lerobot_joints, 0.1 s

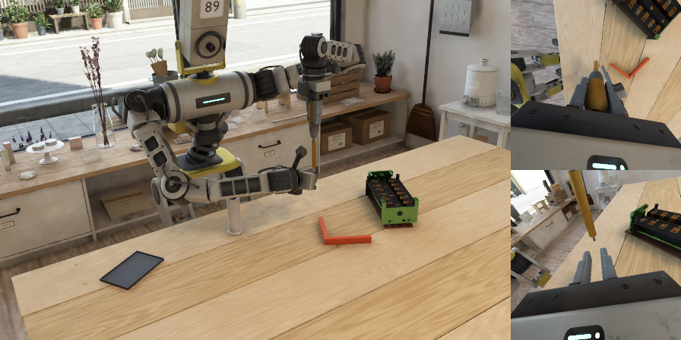R joints 51 0 -58 69 -73 74 -73, 363 185 129, -51 79 -34, 84 54 0, 18. L joints 117 56 -87 117 -64 105 149, 344 217 305, 0 0 -100, 100 -10 0, 30. Torso joints 354. Base. Camera 1512 -602 760, -81 43 -40, 48 87 -5
{"right_j1.pos": 50.7, "right_j2.pos": -0.5, "right_j3.pos": -57.6, "right_j4.pos": 69.0, "right_j5.pos": -72.5, "right_j6.pos": 73.9, "right_j7.pos": -73.3, "right_grip.pos": 16, "left_j1.pos": 117.0, "left_j2.pos": 56.4, "left_j3.pos": -87.0, "left_j4.pos": 117.5, "left_j5.pos": -64.3, "left_j6.pos": 105.2, "left_j7.pos": 149.1, "left_grip.pos": 27, "t1.pos": 353.9, "forward.pos": 0.0, "left.pos": 0.0, "turn_left.pos": 0.0}

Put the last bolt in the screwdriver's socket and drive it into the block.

{"right_j1.pos": 53.9, "right_j2.pos": 6.0, "right_j3.pos": -58.4, "right_j4.pos": 75.6, "right_j5.pos": -74.1, "right_j6.pos": 76.6, "right_j7.pos": -68.5, "right_grip.pos": 14, "left_j1.pos": 116.6, "left_j2.pos": 57.2, "left_j3.pos": -87.0, "left_j4.pos": 116.5, "left_j5.pos": -65.0, "left_j6.pos": 105.6, "left_j7.pos": 147.4, "left_grip.pos": 18, "t1.pos": 354.0, "forward.pos": 0.1, "left.pos": 0.0, "turn_left.pos": 0.0}
